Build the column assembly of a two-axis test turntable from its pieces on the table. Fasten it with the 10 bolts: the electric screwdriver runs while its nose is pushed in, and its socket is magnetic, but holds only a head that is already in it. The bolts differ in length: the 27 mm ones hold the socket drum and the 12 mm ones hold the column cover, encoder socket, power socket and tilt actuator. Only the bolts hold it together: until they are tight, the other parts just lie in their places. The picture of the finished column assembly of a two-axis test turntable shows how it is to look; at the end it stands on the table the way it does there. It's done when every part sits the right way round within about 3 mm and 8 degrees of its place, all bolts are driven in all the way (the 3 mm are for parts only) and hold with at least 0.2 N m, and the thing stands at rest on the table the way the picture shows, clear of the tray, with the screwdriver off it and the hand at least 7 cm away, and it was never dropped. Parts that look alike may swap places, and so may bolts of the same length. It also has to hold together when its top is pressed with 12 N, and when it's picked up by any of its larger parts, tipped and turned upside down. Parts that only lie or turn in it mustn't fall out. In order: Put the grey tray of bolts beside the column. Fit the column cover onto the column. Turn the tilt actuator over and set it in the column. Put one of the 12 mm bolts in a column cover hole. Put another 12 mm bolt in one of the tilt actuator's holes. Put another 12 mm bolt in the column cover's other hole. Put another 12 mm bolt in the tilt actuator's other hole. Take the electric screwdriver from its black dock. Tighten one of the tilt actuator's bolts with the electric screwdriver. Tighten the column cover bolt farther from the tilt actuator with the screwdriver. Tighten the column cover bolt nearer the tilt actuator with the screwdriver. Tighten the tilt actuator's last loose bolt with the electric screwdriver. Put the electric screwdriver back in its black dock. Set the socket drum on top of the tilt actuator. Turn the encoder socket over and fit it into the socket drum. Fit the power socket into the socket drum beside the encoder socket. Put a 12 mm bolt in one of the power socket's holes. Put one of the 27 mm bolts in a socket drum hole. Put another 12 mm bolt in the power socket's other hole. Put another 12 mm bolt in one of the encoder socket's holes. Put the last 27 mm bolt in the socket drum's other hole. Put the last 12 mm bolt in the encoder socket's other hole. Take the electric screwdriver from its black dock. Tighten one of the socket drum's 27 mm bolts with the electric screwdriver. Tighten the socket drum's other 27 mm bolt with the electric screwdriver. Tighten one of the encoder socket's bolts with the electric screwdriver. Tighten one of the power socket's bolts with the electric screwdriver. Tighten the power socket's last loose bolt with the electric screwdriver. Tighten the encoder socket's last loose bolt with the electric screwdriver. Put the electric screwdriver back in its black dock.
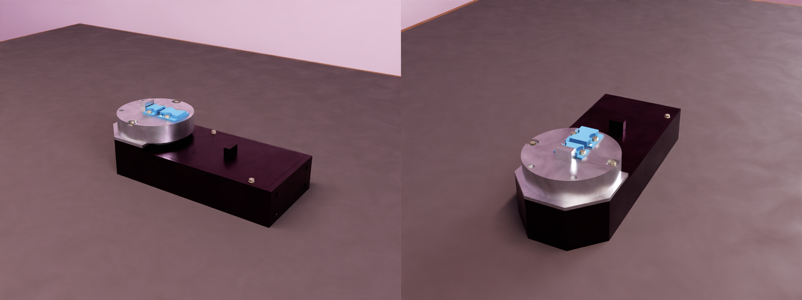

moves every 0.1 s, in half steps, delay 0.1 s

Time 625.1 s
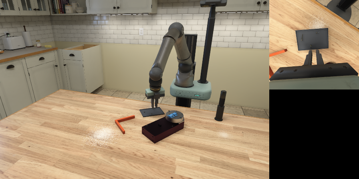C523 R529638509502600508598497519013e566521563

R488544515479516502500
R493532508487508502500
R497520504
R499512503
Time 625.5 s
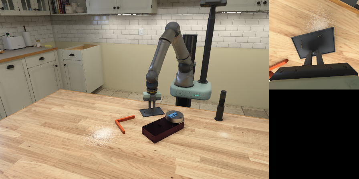C523 R526646512501600494600499509013e563522565

R500504500500500500500
hold
R500500500
hold
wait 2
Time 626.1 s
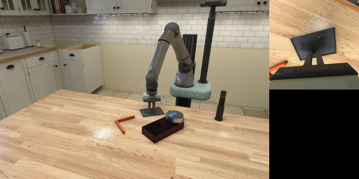C523 R526647512501600494600499509013e562522565

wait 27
R498502501
R497504499500502500500
R499506498
R500506500
R500506500
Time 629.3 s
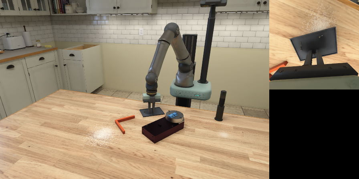C523 R526648512501600494600499508013e562523564

R500508500
hold
hold
R500500500500500500487
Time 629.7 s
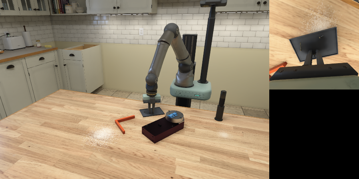C523 R526649512501600494600499508013e561523564

hold
hold
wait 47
R500496500
R500490500500498500500
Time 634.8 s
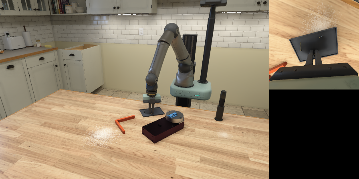C523 R526649512501600494600499508006e562523564

R501482497503492501500
R504474494507486501500
R508466489513476503500
R510464484518466504500
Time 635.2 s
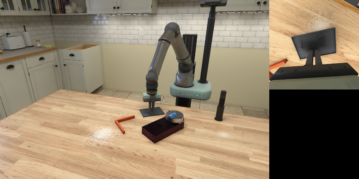C523 R527644511501600498599500517006e564521564

R515466481522458507500
R516468478522454509500
R517470476522452511500
R517474476520452512500
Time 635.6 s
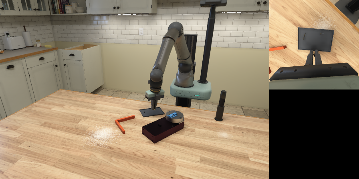C523 R530637507493599512588500548006e570522559

R519476475519452515500
R518478473517452516500
R519478472516452519500
R520480474514454520500
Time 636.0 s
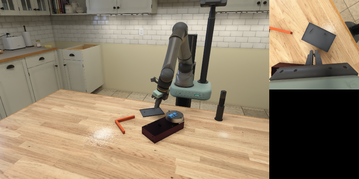C523 R534631501476595521564500577006e577521555

R519480472513452520500
R518482473511452521500
R520482474507452523500
R521482471506452524500
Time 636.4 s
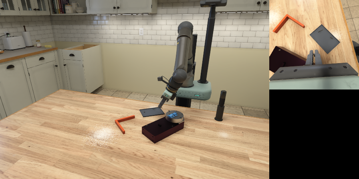C523 R539626494451586514527500596006e585520554

R522484473503452523500
R522484473503452523500
R522484473499452525500
R524488472497454524500
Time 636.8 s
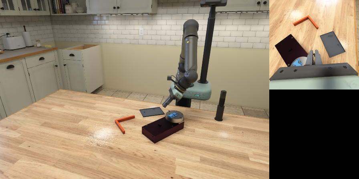C523 R544623488434575493489499599006e593517556

R523488475496456522500
R523490475495456521500
R521492476493458517500
R519494477490462516500
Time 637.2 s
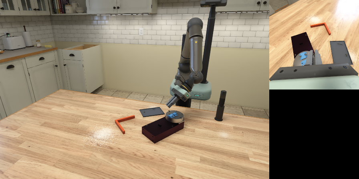C523 R548621483429564470460499592006e599515559

R518496478490464516500
R519496479491466513500
R519498479490468512500
R519502479488468513500
